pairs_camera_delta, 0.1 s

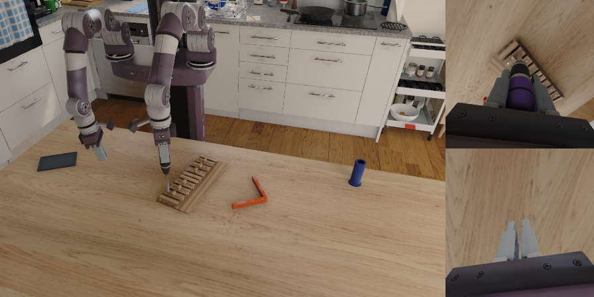R -465 30 1322, 17 79 59, 12 58 -81, 11. L -197 23 1152, 0 81 58, -19 -57 80, 35. Base. Camera 876, 0 -81 -58

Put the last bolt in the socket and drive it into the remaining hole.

R: position x=+0 y=+0 z=+0 | L: position x=+0 y=-2 z=-2 rotation rx=+0.1 ry=+0.0 rz=+0.0 grip=-9 | base forward=+0 left=+0 turn_left=+0.0
